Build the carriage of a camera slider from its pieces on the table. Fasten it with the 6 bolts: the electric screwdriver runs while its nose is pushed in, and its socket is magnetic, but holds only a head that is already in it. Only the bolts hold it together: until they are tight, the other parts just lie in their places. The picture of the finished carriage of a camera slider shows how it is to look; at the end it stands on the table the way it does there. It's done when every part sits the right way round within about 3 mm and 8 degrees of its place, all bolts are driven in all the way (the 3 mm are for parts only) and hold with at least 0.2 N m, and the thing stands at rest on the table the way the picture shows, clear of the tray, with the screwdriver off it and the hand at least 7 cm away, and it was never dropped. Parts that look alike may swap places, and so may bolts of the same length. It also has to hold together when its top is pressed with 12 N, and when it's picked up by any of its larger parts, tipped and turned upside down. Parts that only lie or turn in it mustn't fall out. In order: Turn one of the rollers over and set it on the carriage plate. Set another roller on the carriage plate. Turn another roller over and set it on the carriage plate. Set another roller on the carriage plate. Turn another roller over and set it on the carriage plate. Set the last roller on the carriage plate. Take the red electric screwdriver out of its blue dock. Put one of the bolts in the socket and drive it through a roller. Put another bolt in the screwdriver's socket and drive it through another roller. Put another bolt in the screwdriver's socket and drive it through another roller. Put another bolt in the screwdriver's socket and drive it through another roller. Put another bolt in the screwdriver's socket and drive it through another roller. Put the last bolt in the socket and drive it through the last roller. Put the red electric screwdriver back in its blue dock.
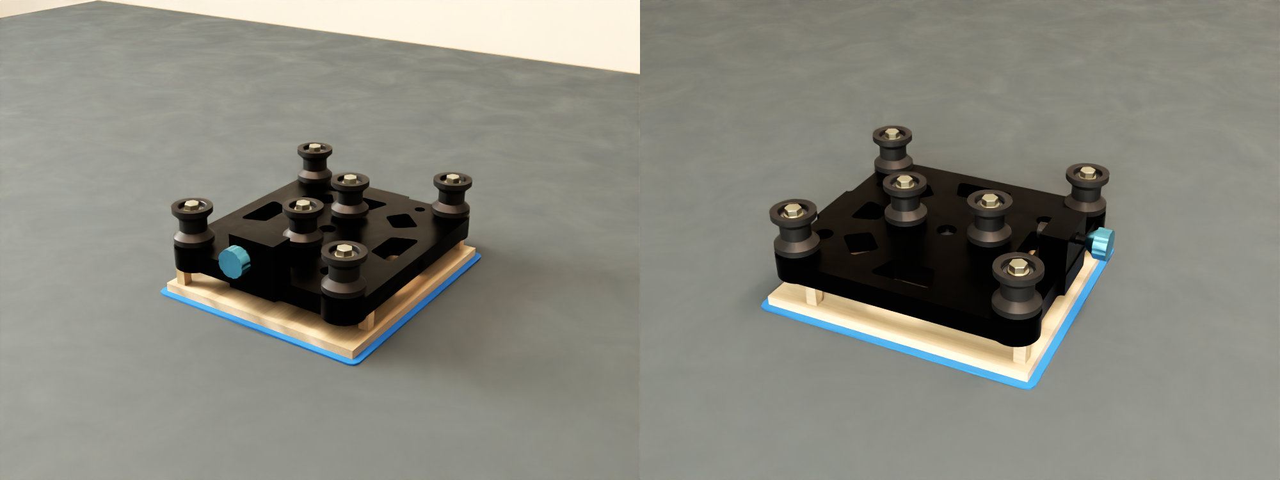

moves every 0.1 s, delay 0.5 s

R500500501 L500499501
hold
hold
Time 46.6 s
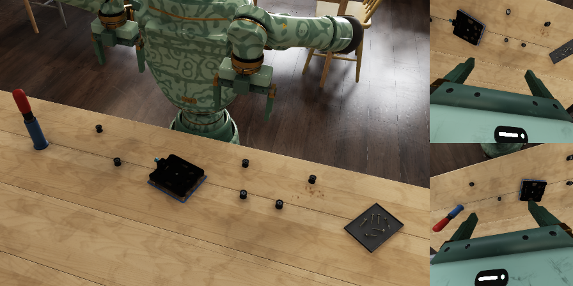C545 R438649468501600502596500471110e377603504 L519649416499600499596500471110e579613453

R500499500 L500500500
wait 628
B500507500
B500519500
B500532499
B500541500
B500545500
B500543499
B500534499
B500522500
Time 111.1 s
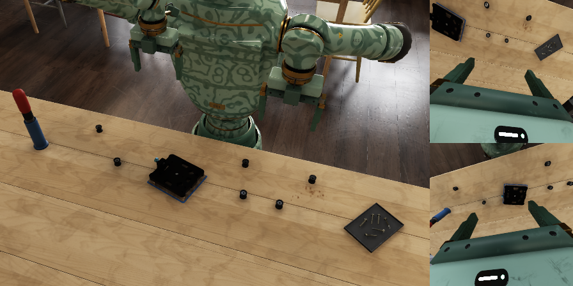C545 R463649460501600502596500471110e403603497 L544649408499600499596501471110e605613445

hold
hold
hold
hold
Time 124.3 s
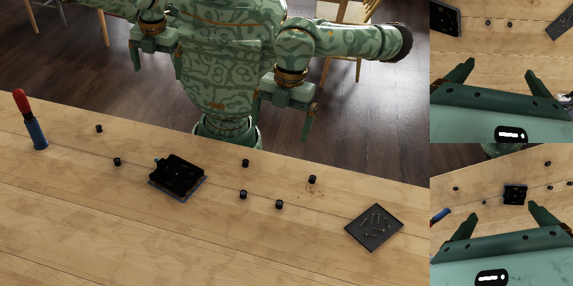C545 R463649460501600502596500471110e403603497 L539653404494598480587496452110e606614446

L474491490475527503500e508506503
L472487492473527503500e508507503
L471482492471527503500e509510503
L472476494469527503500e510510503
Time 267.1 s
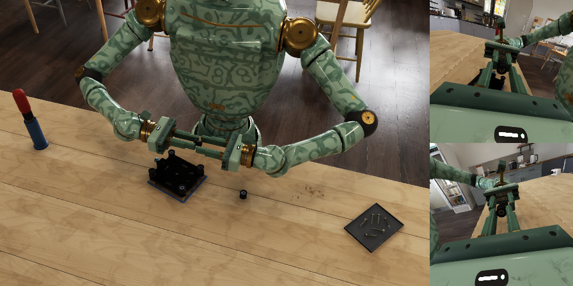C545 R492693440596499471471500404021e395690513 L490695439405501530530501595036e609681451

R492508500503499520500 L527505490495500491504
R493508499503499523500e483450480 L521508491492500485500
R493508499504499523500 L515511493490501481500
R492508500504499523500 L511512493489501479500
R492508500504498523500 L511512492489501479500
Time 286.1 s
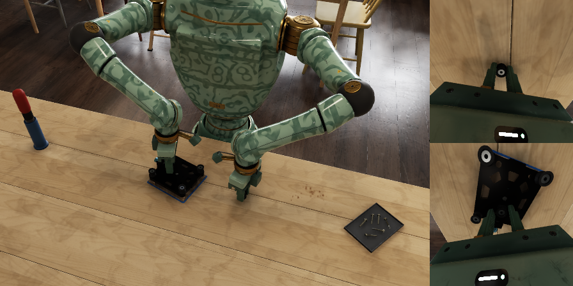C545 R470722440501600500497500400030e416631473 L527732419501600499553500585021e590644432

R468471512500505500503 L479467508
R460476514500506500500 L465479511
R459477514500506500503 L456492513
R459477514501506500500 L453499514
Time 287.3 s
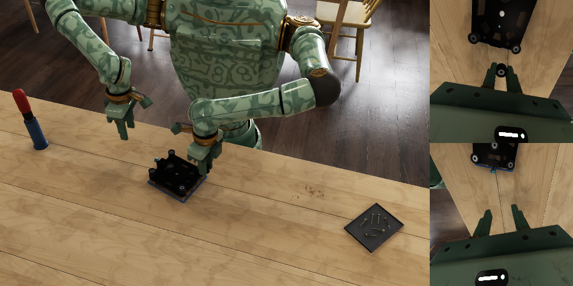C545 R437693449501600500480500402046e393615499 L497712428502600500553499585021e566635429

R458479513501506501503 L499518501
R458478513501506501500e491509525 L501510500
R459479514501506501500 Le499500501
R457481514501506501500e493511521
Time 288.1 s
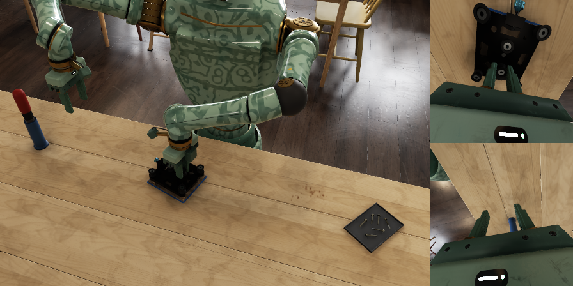C545 R402675459502600499463500407055e380618526 L482723432501600499553500585021e548643430

R452499516e496510511
R454502516
R458504515
R467505510
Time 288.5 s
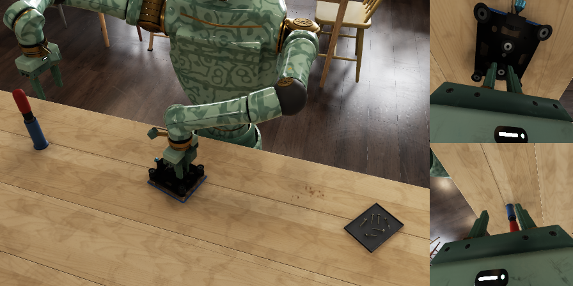C545 R383669464502600499457500410058e377623535 L481722432501600499553500585021e548643430

R478502505
R489500503500500501500
R496499502
hold
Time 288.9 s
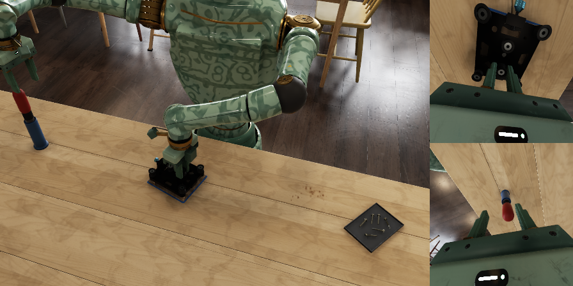C545 R364668470502600499455500411058e375626539 L481722432501600499553500585021e548642431

hold
hold
hold
hold
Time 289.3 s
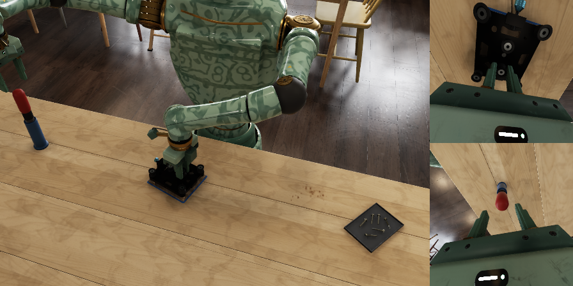C545 R356669472501600499455500410058e375627540 L481722432501600499553500585021e548642431

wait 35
L500500500
L500503500
L500506500
L500505501
L500503501
hold
L500500500500500500515
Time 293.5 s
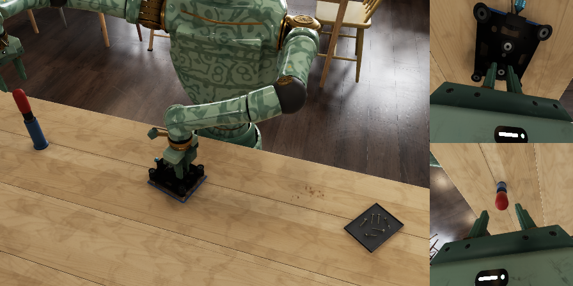C545 R356669472501600499455500411058e375627540 L481723432501600499553500585021e548642431

L500500500500500500509
hold
hold
hold
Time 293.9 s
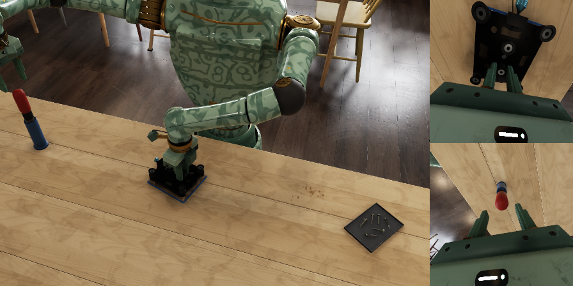C545 R356670472501600499455500411058e375627540 L481725432501600499553500585021e547644431

hold
hold
hold
hold
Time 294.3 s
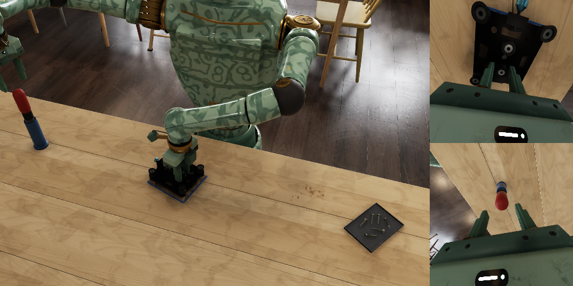C545 R356670472501600499455500411058e375627540 L481725432501600499553500585030e547644431

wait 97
R501500501500500500493
R502507500 L501492501
R502515499500500500497 L502484500500500500503
R501524499 L509476497500499500500
R500529500 L519473493500498500496
R500533501 L532481488500496500500
R501532501 L542493485500495500495
R501526500 L547502483500494500500
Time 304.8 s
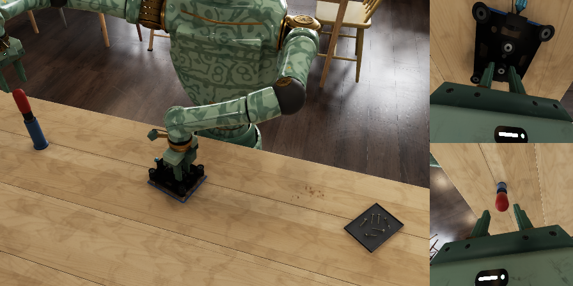C545 R356672472501600499455500410048e375628540 L481723432501600499553500585030e547643431

R501518500500500500503 L549504483500494500500
R500510500 L550504483500494499500
R500503500499500500460 L549503483500494499497
R500499500499500500460 L548502483500495499507
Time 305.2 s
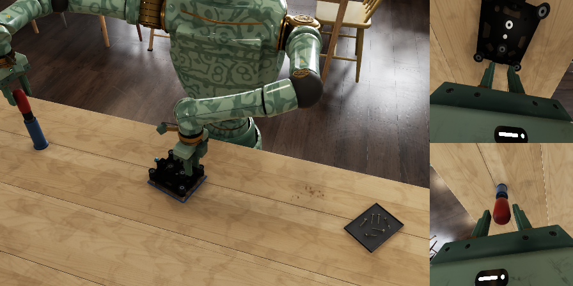C545 R356685472501600500455500411048e374632541 L491714428501600499549500587026e556636430

R500499501500500500464 L547501484500495500500
L548501484500494500500
L548502484500494499500
L547502483500495499500
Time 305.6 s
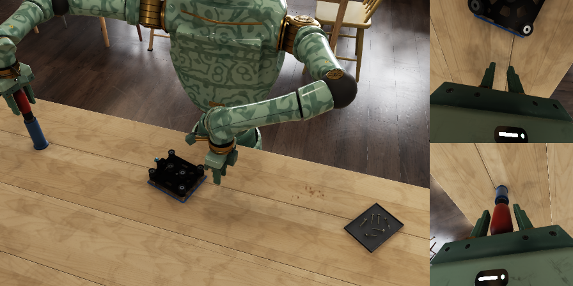C545 R356692472501600500455500411050e374635541 L512716422501600499541501591023e576636429

L548502483500494499496
L548503483500494500500
L549503484500494500500
L549502483500494499500
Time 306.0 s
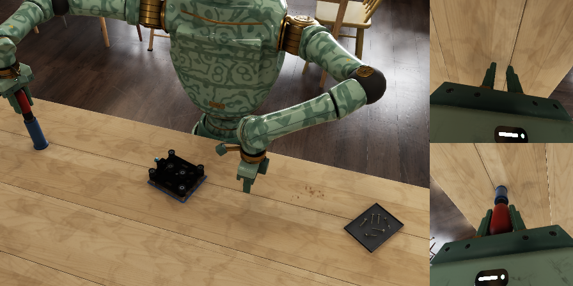C545 R356692471501600499455500411034e374635541 L533717415501600499534501594023e594636434

L549500483500495499497
L548500483500495500500
L548501483500494500500
L548502482500494499500
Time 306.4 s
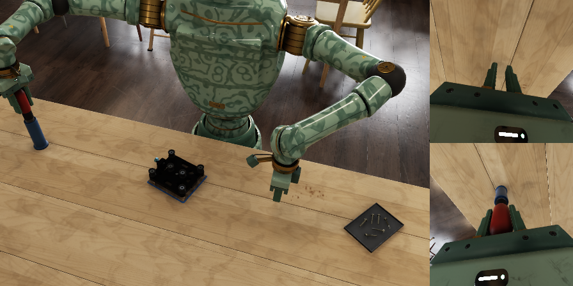C545 R356692471501600499455500411034e374635541 L553718408501600500526500597019e609637441

L547502482500494499500
L548502483499494499500
L549502484499495500496e508500508
L549502484500495500500
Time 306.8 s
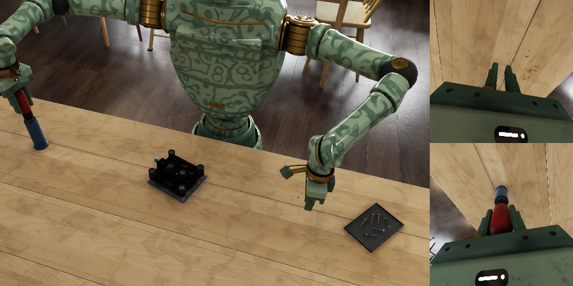C545 R356692471501600499455500411034e374635541 L574719402501600500518500598016e620638449

L548502483500494499500
L542505485499495499500
L533508488499496499500
L520511494
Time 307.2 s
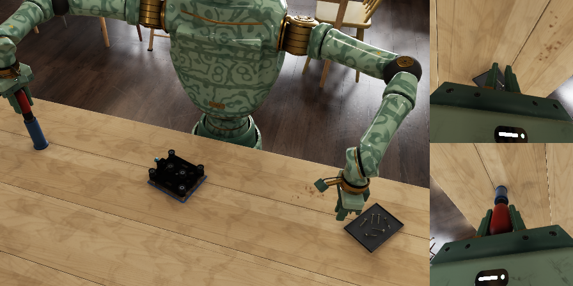C545 R356692471501600499455500411034e374635541 L595720395501600500509500600016e625640454

L508512498
L502508500
hold
L500500501
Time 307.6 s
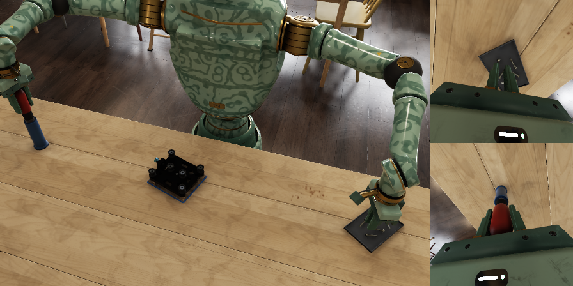C545 R356692471501600499455500411034e374635541 L614722389501600500502500600012e626641455

hold
hold
hold
hold
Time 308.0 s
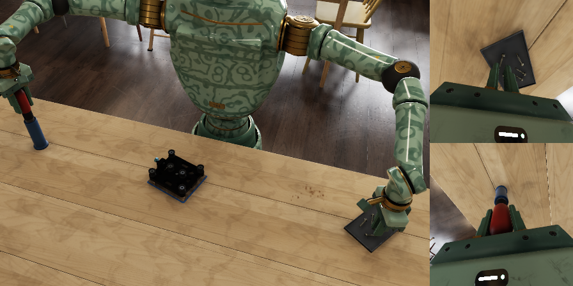C545 R356692471501600499455500411034e374635541 L617726388501600500501500600012e625643454

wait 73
L500501500500500500503
L498505500
L497509500500500500496
L497511500
L498510499
L499508500
L500505501
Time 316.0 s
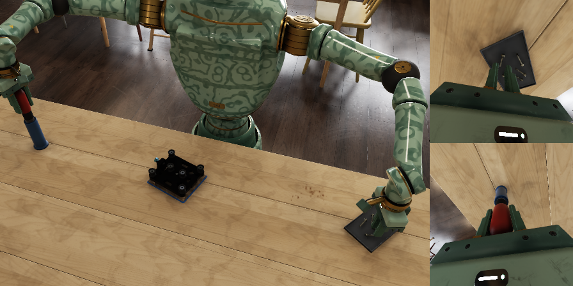C545 R356692471501600499455500411034e374635541 L617726388502600500501500600015e625643454

L501503501
hold
hold
L501500501500500500489
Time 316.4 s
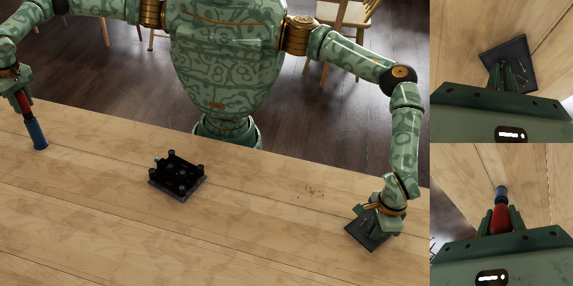C545 R356692471501600499455500411034e374635541 L616731387502600501501499600011e624645452

hold
L500500501
hold
hold
hold
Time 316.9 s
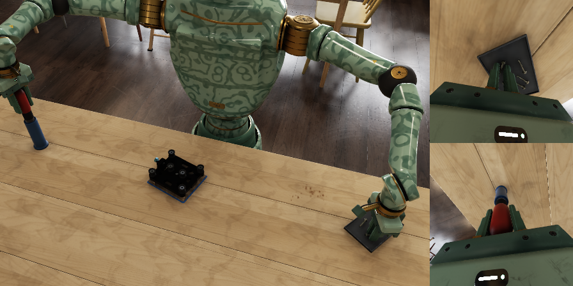C545 R356692471501600499455500411034e374635541 L616732387501600500501500600011e623645452

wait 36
R500494501 L500494500
R500486501 L500486500
R501474500 L495477503501500503500
R501463500 L487471506502501506500
R501457500 L473476510503502510500
R501456501 L460487515505503514500
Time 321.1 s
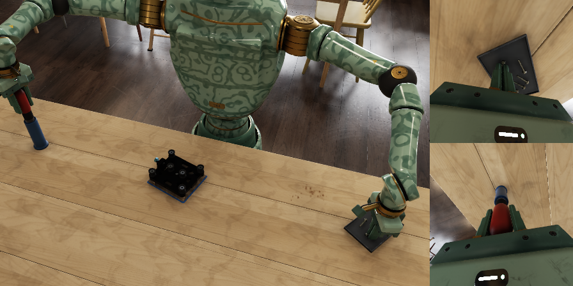C545 R356692471501600499455500411034e374635541 L616732387502600500501500600002e624645452

R501456500 L453494519506503518500
R501455500 L452496520505503519500
R510461497 L452495520505504519500e502502502
R524470492e505482494 L451495521505504519500
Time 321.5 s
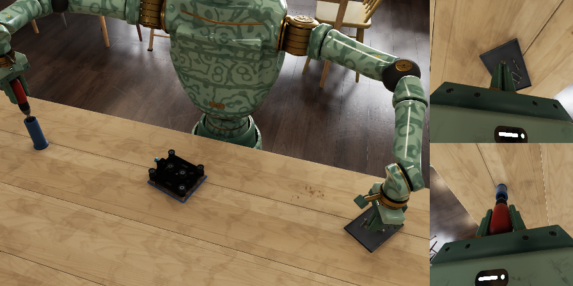C545 R356680472501600499455500411034e374633541 L612722389496600501502499600002e626642454

R536481487 L449494520505503520500
R543489485500499500500 L451494519504503520500
R547497485500497500500 L453495520504503520500
R547498485500496500500 L452495520504503520500
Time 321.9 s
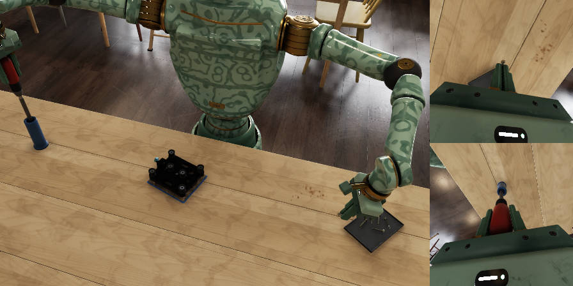C545 R356662472501600499455500411034e376626539 L592720396472596509508493599002e627643456

R548498485500494499500 L452495520504502520500
R549498485499492499500 L453495521503502520500
R550498485499492499500 L453494522503502520500
R549498485500492499500 L454493521503502520500
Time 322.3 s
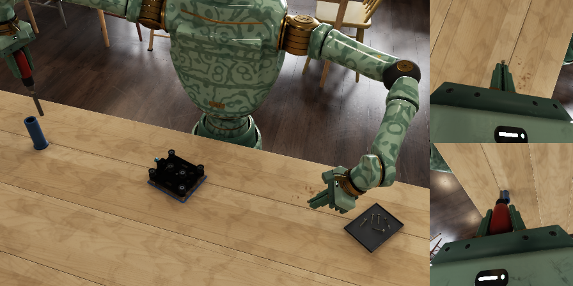C545 R372655467501600500456500410034e377620536 L570718404448584516515490598002e627644456

R548499484500492500500 L454492520503502520500
R548500484500492500500 L454492520503502520500e489515491
R548500485499492499500 L453492520503501519500
R548500485499491499500 L453492519503501519500
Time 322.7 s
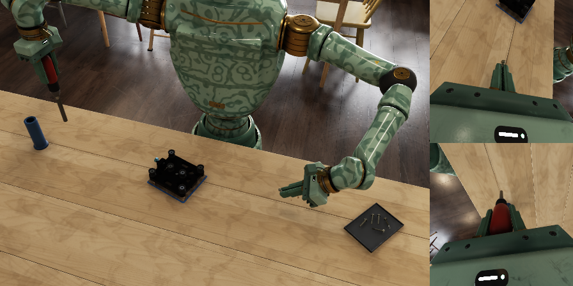C545 R393655460501600500465500406034e379619530 L549716412427565523522491597002e626649455

R547499485500491499500 L455493518503500519500
R548498485500492500500 L459495516502500518500
R548498485499492500500 L468496512502500514500
R548499486499492499500 L478497508501500510500
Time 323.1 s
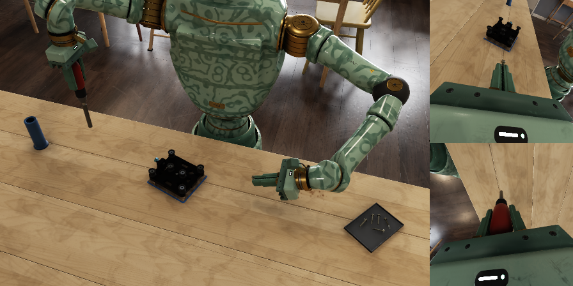C545 R413655454501600500476500403034e382616519 L529712420413541528528494596002e622655452

R548500486500492499500 L488498505501499506500
R547500486500492499500
R548500485499492499500
R549500486499492500500
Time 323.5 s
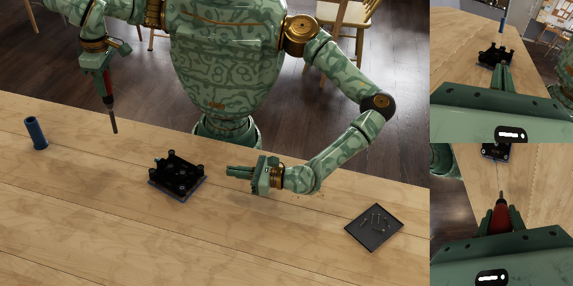C545 R433655448500600500488500401034e389614506 L510709427406517530530499595002e616665449

R550500486500491500500 L500500501
R549499485500491499500
R549499484499492499500
R549499484499492499500
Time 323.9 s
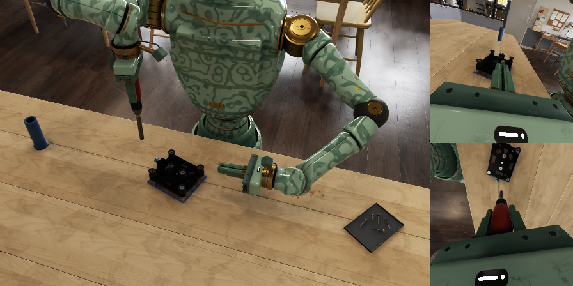C545 R453656443501600500500500400034e400612493 L505709428405509529529500596002e612670448

R549501484499493499500
R548503484499494500500
R544506485499495500500
R540507486
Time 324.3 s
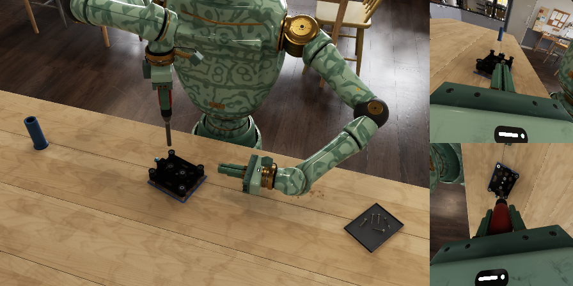C545 R474656437501600501512501401034e415610481 L505709428405509529529500596002e612670448

R530506490500499499500
R519504494
R510501497
hold
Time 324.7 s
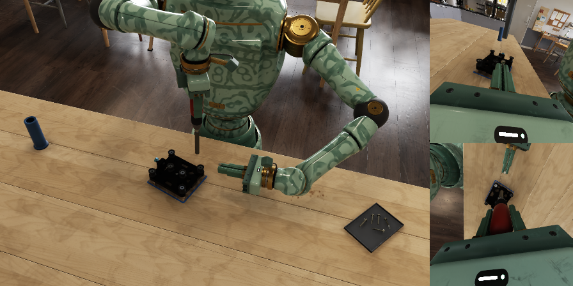C545 R494658431500600501521501402034e434610473 L505709428405509529529500596002e612670448

hold
hold
hold
hold
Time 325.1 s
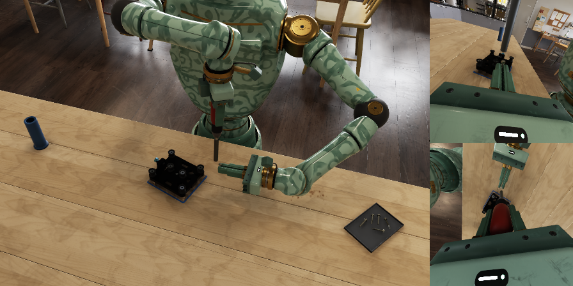C545 R505660427501600501523501403034e448612470 L505709428405509529529500596002e612670448

R500499501
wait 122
R502501501
R504504502
R505505503
R504504502
R502503502
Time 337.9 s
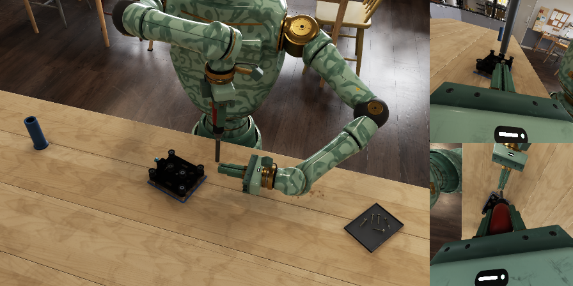C545 R506660427501600501523500403034e449613470 L505709428405509529529500596002e612670448

R501503502
R500502502
R500502501
R500501501500507500500
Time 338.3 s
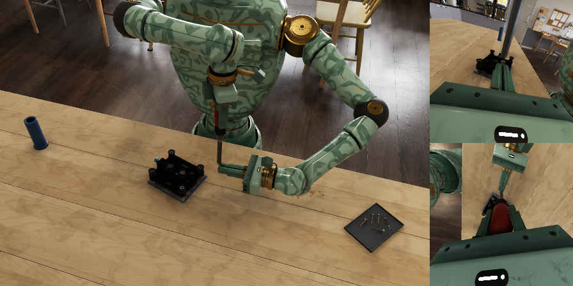C545 R507662427501600501523500403034e449614470 L505709428405509529529500596002e612670448

R500500501500515500500
R500500501499519500500
R500500501500520500500
R500500500500520500500
